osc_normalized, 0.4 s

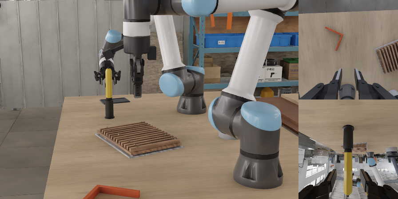R 474 -443 162, 1 94 -35, -100 1 -1, 56. L 432 400 298, 0 -1 -100, -4 -100 1, 30. Camera 569 1569 539, -14 -96 -23, -99 15 0

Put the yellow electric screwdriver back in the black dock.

done
